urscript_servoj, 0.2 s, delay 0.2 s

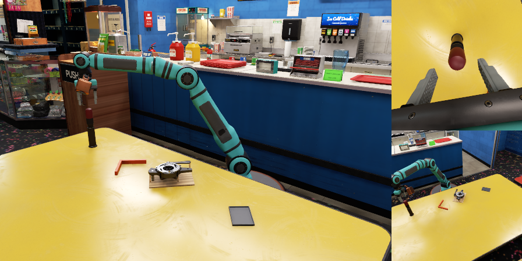R joints 62 26 60 0 95 -110, 456 -748 1017, 1 0 -100, -74 67 -1, 70. Base. Camera 1694 491 1424, -85 -41 -33, -43 90 0
servoj([1.0859, 0.4486, 1.0416, 0.0045, 1.6516, -1.9183])
rq_move(93)
set_base([0.000, 0.000, 0.0000])

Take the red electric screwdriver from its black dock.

servoj([1.0749, 0.4418, 1.1565, -0.0215, 1.5612, -1.9077])
